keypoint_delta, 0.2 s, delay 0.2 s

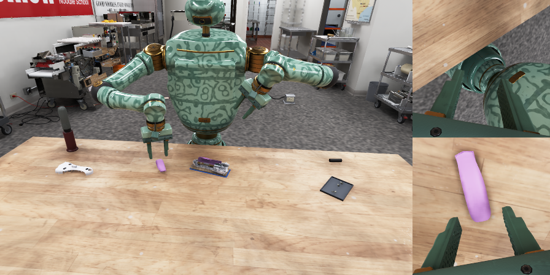R -187 518 869, -2 100 6, -93 0 -36, 51. L 140 351 921, -42 84 35, -64 -54 54, 42. Base. Camera 1326, 0 45 89, 100 -1 0

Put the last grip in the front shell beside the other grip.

R501521499498499498507500501 L500500500500500500500500500
